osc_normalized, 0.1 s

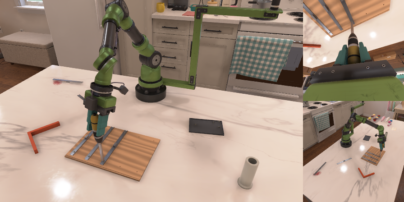R 524 -6 167, 32 -11 -94, 29 96 -2, 35. Camera 988 351 632, -79 -28 -54, -33 95 -1

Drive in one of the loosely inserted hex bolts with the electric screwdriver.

[-0.005, 0.002, -0.001, 0.000, 0.000, 0.000, 0.98]
